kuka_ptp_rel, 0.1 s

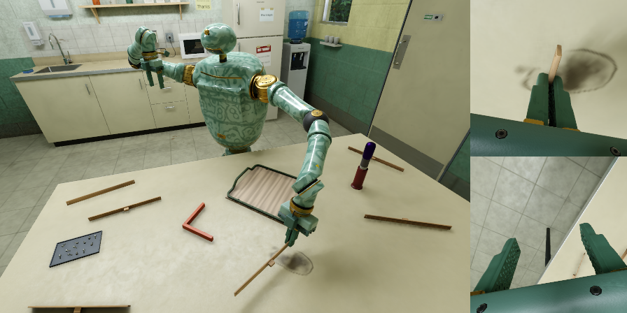R joints 129 61 -72 128 -111 147 -163, 323 -255 381, -1 0 -100, 0 100 0, 70. L joints 81 68 -84 57 117 -72 -6, 548 593 51, 25 -5 -97, 22 97 1, 4. Torso joints 256. Base. Camera 1011 733 692, -67 -50 -55, -58 81 -3

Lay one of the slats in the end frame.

R: PTP_REL {A1 0.06, A2 0.01, A3 0.04, A4 0.04, A5 0.04, A6 0.04, A7 0.03}
R: GRIP(33.7)
L: PTP_REL {A1 -0.11, A2 1.92, A3 0.43, A4 6.12, A5 -2.19, A6 1.82, A7 -0.96}
L: GRIP(4.2)
